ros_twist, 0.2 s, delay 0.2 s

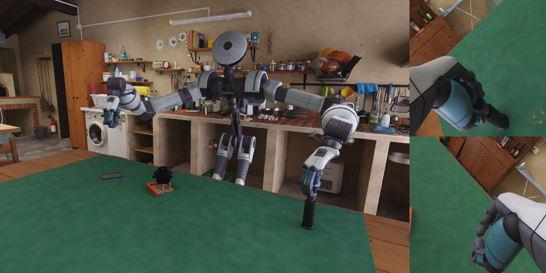R 825 -336 305, 0 0 -100, 91 42 0, 0, tips 24 46 134, 27 71 136, 8 54 93. L 736 628 156, 2 0 -100, -94 35 -2, 26, tips 21 -35 153, 34 -79 154, 9 -83 155. Base. Camera 1669 665 531, -86 -46 -21, -48 88 2

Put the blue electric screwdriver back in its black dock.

right_twist: {linear: {x: 0.000, y: 0.000, z: 0.000}, angular: {x: 0.00, y: 0.00, z: 0.00}}
right_gripper: {position: 0.000}
right_thumb: {thumb_x: 0.000, thumb_y: 0.000, thumb_z: 0.000}
right_index: {index_x: 0.000, index_y: 0.000, index_z: 0.000}
right_middle: {middle_x: 0.000, middle_y: 0.000, middle_z: 0.000}
left_twist: {linear: {x: -0.001, y: 0.000, z: -0.016}, angular: {x: 0.00, y: 0.00, z: 0.00}}
left_gripper: {position: 0.011}
left_thumb: {thumb_x: 0.000, thumb_y: 0.000, thumb_z: 0.000}
left_index: {index_x: 0.000, index_y: 0.000, index_z: 0.000}
left_middle: {middle_x: 0.000, middle_y: 0.000, middle_z: 0.000}
cmd_vel: {linear: {x: 0.000, y: 0.000}, angular: {z: 0.00}}
